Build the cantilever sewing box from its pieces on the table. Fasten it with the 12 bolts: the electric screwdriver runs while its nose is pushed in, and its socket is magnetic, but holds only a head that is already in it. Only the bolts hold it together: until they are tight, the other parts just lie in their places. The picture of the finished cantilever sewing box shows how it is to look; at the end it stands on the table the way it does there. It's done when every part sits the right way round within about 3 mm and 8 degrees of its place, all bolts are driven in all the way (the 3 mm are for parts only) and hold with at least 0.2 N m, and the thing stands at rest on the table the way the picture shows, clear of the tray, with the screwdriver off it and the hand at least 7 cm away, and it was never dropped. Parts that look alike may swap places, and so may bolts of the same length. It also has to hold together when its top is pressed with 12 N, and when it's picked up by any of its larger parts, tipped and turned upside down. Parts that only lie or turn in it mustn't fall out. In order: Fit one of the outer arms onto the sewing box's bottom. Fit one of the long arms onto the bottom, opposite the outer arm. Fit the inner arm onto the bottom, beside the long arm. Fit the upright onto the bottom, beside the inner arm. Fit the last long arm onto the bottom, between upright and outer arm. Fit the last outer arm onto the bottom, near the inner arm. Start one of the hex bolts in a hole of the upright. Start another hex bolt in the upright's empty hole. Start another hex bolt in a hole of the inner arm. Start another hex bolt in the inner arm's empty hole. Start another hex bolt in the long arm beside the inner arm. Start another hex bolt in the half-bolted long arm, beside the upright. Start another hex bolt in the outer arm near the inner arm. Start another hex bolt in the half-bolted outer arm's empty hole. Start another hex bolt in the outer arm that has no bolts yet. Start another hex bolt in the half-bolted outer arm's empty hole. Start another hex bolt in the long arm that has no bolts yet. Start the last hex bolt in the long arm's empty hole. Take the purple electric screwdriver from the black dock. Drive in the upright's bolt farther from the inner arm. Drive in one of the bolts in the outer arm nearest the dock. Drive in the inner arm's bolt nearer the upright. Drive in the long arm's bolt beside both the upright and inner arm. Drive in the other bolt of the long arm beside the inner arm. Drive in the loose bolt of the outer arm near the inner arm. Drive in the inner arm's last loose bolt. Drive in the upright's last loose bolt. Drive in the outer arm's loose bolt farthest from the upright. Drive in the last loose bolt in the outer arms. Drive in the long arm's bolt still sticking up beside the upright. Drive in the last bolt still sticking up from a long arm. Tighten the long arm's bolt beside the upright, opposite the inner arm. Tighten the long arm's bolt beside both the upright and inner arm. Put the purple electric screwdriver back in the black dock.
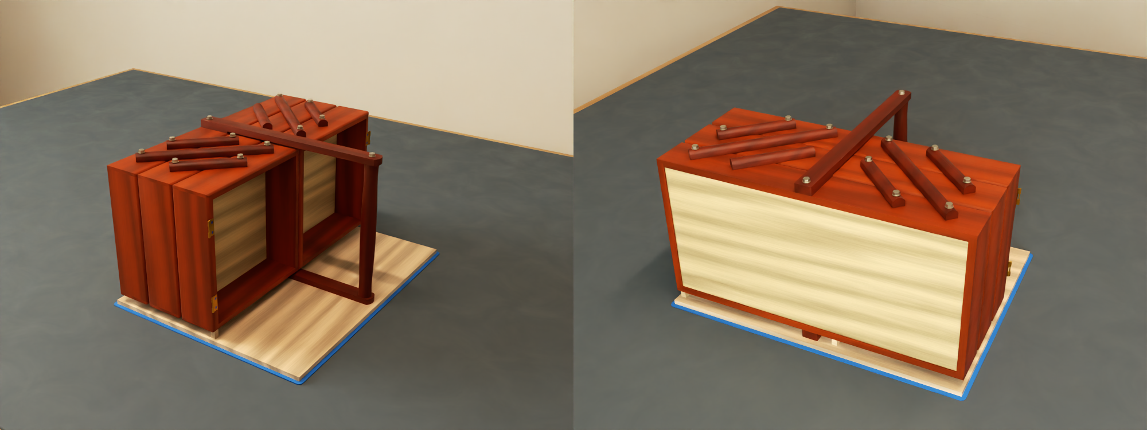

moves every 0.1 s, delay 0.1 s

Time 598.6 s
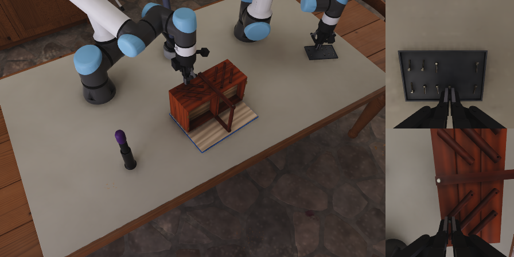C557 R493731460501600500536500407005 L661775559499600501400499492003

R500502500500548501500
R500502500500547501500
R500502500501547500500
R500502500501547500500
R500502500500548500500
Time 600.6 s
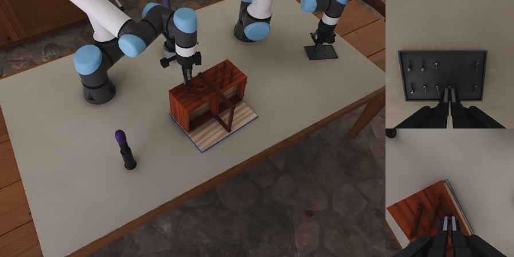C557 R493731460500600500509500600005 L661775559499600501400499492003

R500502499501536500500
R500501500500526500500
R500501500500514500500
R500500500
R500499500500501500500
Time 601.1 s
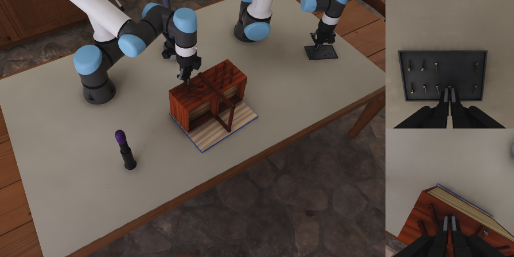C557 R493731460500600500540500592005 L661775559499600501400499492003

R500498500
hold
hold
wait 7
R500501500
R500501500500500500514
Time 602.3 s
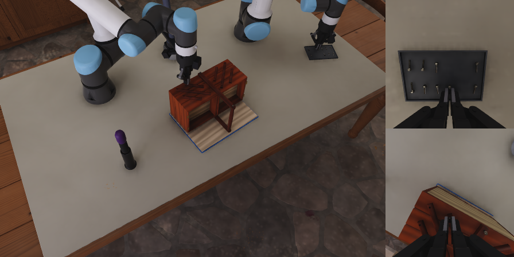C557 R493731460500600500540500592005 L661775559499600501400499492003

R500501500500500500505
R500501500
hold
hold
hold
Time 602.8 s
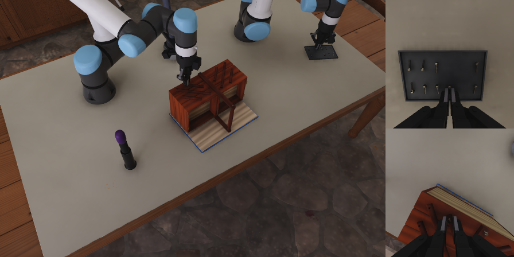C557 R493731460500600500540500592011 L661775559499600501400499492003

R500500500500499500500
R500500500500496500500
R500500500500489500500
R500500500500475500500
R500500500500462500500
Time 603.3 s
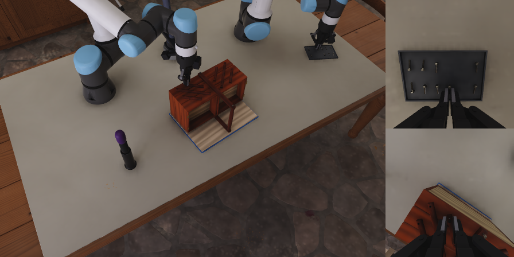C557 R493731460500600500514500599011 L661775559499600501400499492003

R500500500499457500500
R500500500499455500500
R500500500500454500500
R500500500500454500500
R500500500500455500500
